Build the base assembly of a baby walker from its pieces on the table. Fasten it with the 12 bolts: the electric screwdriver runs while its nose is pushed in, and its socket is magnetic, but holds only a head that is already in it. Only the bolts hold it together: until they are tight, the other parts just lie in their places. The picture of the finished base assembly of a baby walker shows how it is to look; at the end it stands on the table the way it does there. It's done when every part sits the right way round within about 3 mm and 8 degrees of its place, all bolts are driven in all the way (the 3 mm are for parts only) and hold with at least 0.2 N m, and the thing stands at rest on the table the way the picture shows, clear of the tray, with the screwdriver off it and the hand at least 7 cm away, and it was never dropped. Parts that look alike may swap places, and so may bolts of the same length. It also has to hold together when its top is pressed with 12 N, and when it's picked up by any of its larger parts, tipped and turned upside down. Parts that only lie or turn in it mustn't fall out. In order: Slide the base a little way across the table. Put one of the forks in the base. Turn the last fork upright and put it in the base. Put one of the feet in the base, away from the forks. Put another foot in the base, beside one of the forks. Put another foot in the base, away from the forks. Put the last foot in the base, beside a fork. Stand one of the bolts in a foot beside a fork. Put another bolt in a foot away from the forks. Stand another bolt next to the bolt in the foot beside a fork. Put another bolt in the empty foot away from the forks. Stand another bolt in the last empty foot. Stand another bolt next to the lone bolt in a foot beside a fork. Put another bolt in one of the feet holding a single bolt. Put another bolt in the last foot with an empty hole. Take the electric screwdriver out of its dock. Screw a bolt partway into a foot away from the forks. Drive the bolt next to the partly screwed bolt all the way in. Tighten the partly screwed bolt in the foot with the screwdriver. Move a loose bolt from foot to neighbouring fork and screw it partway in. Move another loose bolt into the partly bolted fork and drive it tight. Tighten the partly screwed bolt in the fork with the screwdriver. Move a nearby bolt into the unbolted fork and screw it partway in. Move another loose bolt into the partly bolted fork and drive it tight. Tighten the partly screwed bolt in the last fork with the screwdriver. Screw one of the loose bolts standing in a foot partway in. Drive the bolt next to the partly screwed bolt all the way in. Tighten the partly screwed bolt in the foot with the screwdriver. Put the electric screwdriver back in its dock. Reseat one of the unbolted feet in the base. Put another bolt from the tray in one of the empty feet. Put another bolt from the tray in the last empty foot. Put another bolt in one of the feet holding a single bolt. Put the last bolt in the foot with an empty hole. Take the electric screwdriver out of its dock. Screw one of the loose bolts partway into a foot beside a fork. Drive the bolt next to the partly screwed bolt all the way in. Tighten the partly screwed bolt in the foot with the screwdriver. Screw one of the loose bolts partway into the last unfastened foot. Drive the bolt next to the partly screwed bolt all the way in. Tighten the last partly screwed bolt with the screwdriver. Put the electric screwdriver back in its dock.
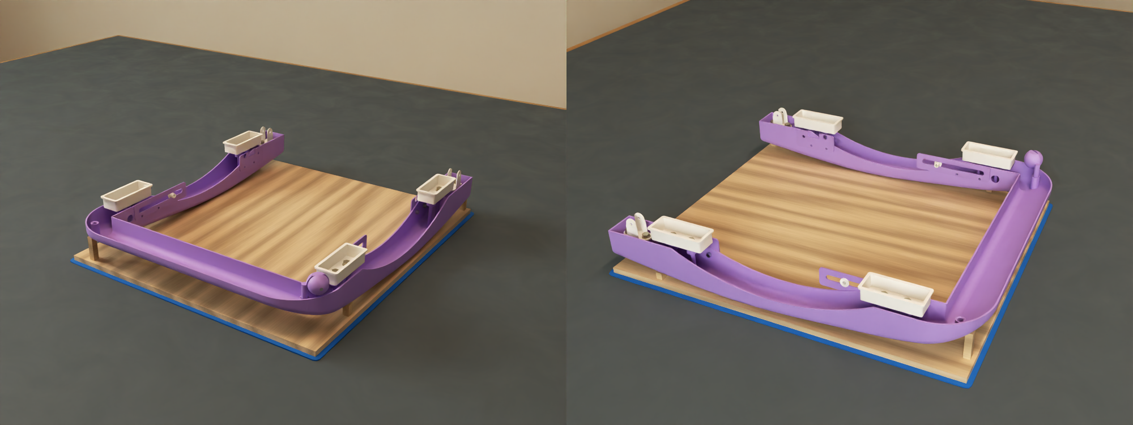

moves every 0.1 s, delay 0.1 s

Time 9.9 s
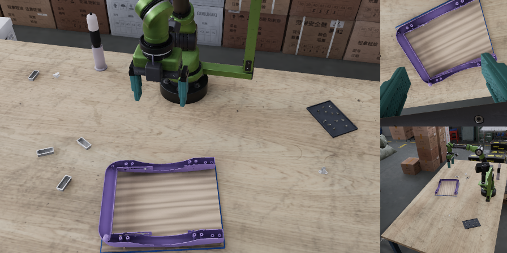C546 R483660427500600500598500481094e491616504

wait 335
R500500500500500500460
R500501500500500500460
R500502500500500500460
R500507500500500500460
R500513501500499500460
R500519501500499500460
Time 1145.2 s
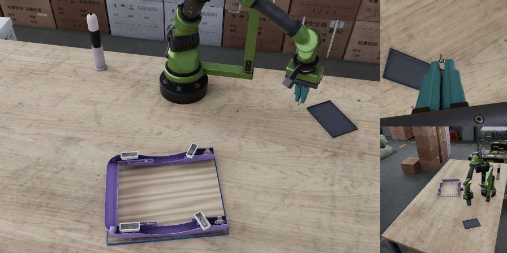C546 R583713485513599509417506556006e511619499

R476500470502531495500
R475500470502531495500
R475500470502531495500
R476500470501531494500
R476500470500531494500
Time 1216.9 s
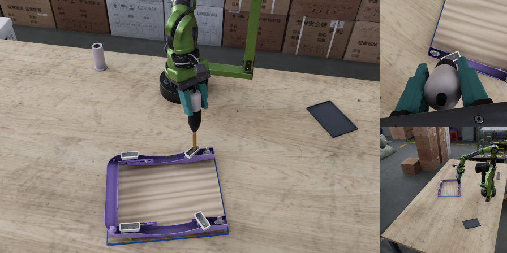C546 R504689449518595474418500443037e496610538

hold
hold
hold
hold
hold
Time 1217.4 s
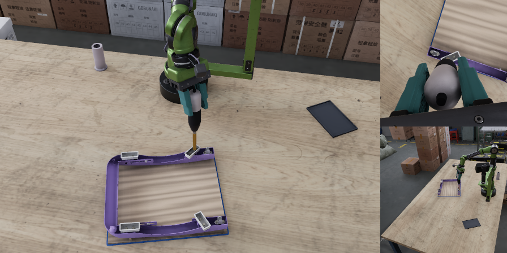C546 R504689449518595474418500443037e496610538

hold
hold
hold
hold
hold
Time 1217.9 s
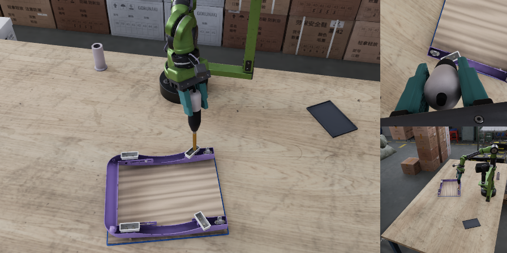C546 R504689449518595474418500443037e496610538

hold
hold
hold
hold
hold
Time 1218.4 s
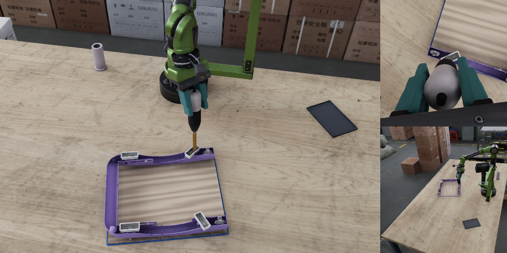C546 R504689449518595474418500443037e496610538

hold
hold
hold
hold
hold
hold
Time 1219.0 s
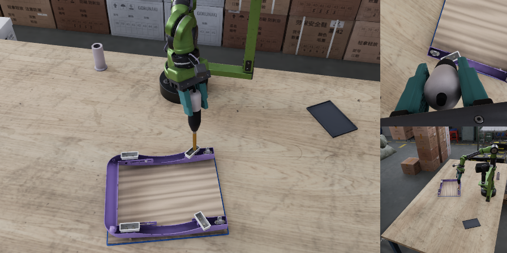C546 R504689449518595474418500443037e496610538

hold
hold
hold
hold
hold
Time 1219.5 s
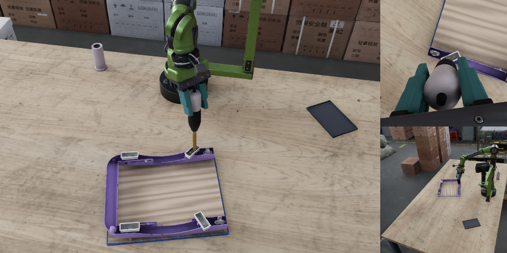C546 R504689449518595474418500443037e496610538

hold
hold
hold
hold
hold
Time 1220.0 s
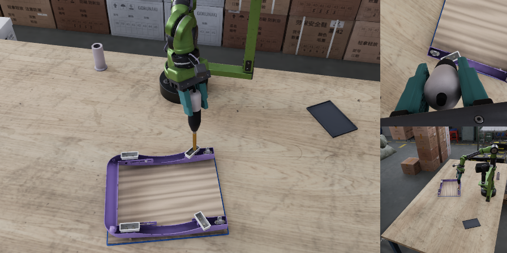C546 R504689449518595474418500443037e496610538

hold
hold
R500501500
hold
hold
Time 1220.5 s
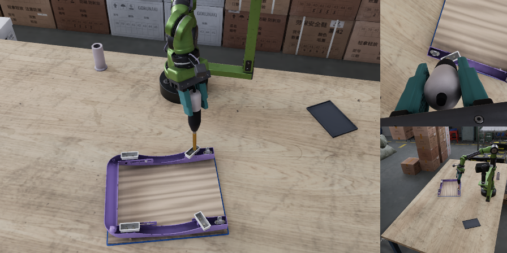C546 R504689449518595474418500443037e496610538

hold
R500500500
hold
hold
hold
R500499500
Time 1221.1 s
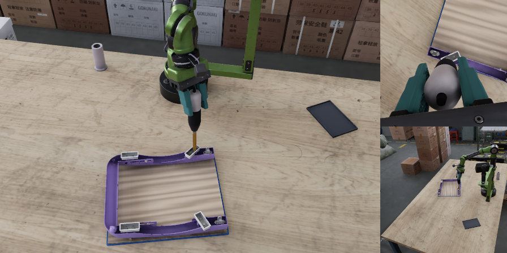C546 R504689449518595474418500443037e496610538

hold
hold
hold
hold
R500500500
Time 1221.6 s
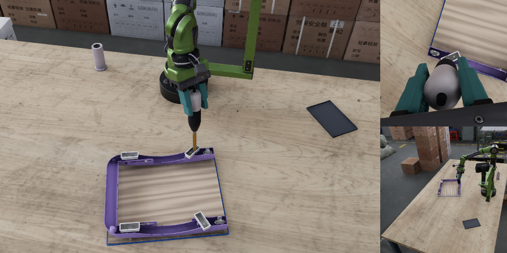C546 R504689449518595474418500443037e496610538

hold
hold
hold
hold
hold
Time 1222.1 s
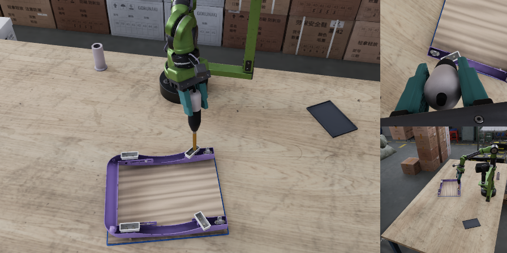C546 R504689449518595474418500443037e496610538

hold
R501500499
hold
R501500499
R501500499
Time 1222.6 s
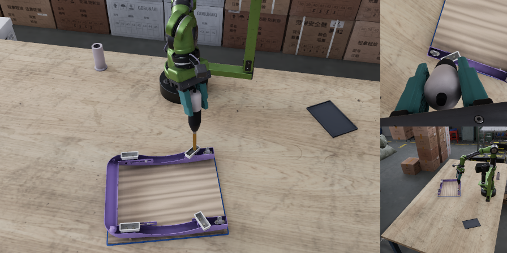C546 R504689449518595474418500443037e496610537

hold
R501501499
hold
hold
hold
hold
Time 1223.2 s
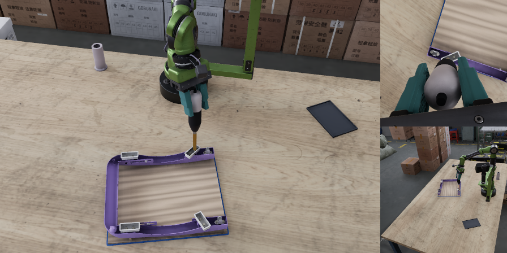C546 R504689448517595474418500443037e496610537

hold
hold
Re504500500
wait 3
R500501500
R499501501
